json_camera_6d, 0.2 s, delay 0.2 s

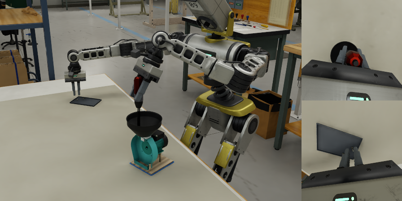R -409 -42 1870, 0 93 38, -97 9 -21, 13. L -52 -18 1182, -43 89 12, -46 -34 82, 30. Base. Camera 724, 1 -93 -38
{"right": {"position": [-0.409, -0.042, 1.870], "rotation": [0.228, 0.369, -0.901, -0.974, 0.087, -0.211], "gripper": 0.013}, "left": {"position": [-0.052, -0.018, 1.182], "rotation": [-0.776, -0.298, -0.556, -0.460, -0.336, 0.822], "gripper": 0.030}, "base": [0.000, 0.000, 0.000]}

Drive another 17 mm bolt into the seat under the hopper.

{"right": {"position": [-0.410, -0.041, 1.871], "rotation": [0.227, 0.374, -0.899, -0.974, 0.084, -0.210], "gripper": 0.013}, "left": {"position": [-0.052, -0.018, 1.182], "rotation": [-0.776, -0.298, -0.556, -0.460, -0.336, 0.822], "gripper": 0.000}, "base": [0.000, 0.000, 0.000]}
